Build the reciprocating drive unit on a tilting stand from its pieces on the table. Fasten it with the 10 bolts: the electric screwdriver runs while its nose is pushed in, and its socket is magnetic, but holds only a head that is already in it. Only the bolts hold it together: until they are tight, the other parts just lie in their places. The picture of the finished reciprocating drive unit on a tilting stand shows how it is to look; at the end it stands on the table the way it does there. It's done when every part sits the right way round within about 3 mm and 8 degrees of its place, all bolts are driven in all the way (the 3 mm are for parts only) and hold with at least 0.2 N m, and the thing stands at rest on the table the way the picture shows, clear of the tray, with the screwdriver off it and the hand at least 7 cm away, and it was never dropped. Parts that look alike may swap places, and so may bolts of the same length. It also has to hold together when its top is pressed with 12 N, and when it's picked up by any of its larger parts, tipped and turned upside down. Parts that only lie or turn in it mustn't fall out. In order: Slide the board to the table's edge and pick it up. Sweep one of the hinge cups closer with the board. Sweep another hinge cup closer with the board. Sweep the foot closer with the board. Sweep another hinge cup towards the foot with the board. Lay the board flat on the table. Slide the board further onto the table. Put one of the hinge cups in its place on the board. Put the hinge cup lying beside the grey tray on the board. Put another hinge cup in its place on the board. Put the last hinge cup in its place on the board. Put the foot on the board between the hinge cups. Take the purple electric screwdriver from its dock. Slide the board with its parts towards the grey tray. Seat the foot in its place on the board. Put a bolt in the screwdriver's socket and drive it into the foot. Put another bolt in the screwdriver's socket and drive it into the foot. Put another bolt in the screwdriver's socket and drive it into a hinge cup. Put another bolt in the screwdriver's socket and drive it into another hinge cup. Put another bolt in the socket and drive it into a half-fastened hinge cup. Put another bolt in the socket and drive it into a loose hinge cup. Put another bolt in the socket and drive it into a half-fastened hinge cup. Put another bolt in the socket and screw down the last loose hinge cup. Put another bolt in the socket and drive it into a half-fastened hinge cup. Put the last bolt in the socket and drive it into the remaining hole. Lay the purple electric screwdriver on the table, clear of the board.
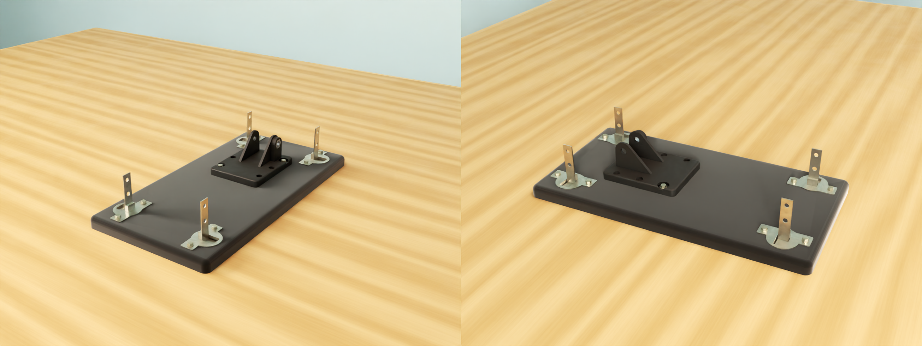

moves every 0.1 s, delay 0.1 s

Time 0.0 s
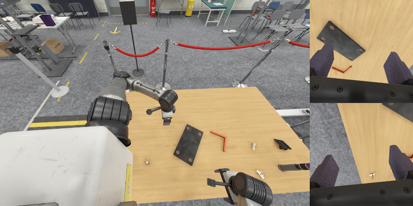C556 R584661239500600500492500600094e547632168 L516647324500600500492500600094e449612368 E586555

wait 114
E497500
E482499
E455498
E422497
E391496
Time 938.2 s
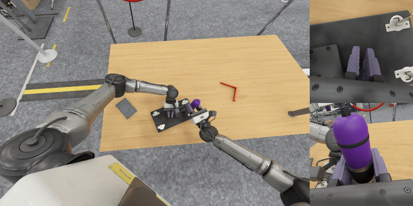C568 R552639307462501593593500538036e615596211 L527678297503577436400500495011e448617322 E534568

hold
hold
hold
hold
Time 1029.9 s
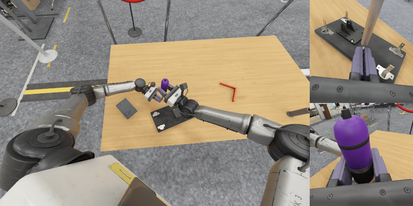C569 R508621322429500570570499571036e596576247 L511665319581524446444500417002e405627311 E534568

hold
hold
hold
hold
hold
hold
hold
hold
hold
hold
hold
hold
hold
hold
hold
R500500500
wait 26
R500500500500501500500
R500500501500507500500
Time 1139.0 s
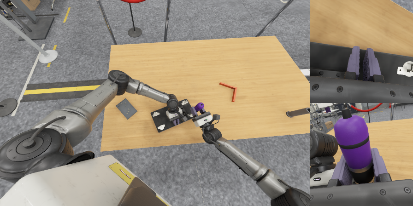C569 R561648303463499593593500537036e614608199 L538683283524577441407500462011e453615324 E534568

hold
hold
R499504500
hold
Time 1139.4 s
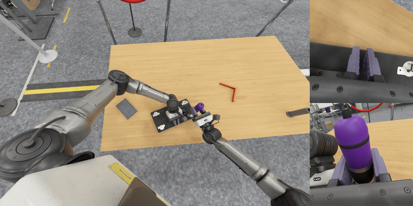C569 R561648303463499593593500537036e614608199 L538683283524577441407500462011e453615324 E534568

hold
R500504499
hold
hold
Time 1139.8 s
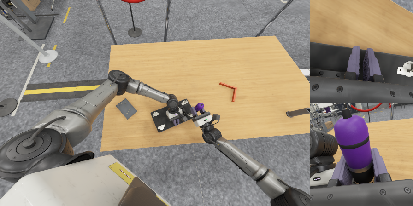C569 R561649303463499593593500537036e614608199 L538683283524577441407500462011e453615324 E534568

hold
hold
L500500499
hold
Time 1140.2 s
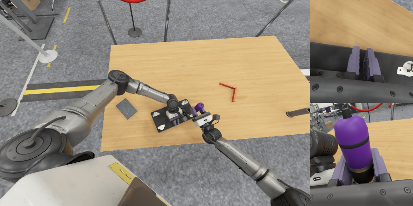C569 R561649303463499593593500537036e614608199 L538683283524577441407500462011e453615324 E534568

hold
hold
Re480548464
hold
R502506498500501500500
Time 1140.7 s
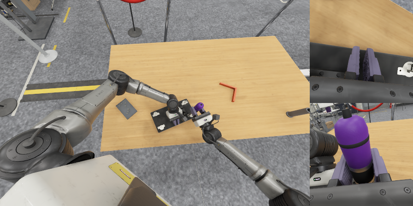C569 R560648303462499593593499538036e609618192 L538683283524577441407500462011e453615324 E534568

R501505498
hold
hold
hold
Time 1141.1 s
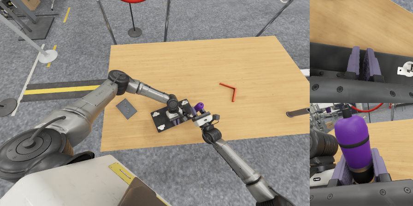C569 R560648303463498593593500537036e609619190 L538682283524577441407500462011e453615324 E534568

hold
hold
hold
hold
